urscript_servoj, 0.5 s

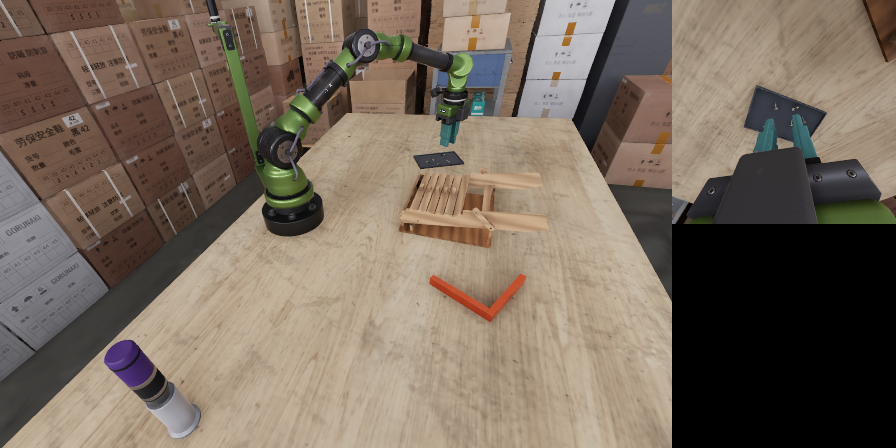R joints -12 52 -19 62 -6 83 47, 551 29 84, -1 3 -100, -98 -22 0, 25. Camera -134 -724 504, 27 76 -60, 91 -40 -10
servoj([-0.2081, 0.8993, -0.3272, 1.0776, -0.1099, 1.4471, 0.8271])
rq_move(188)

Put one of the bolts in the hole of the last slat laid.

servoj([-0.2197, 1.0099, -0.3139, 1.0374, -0.0526, 1.3533, 0.9077])
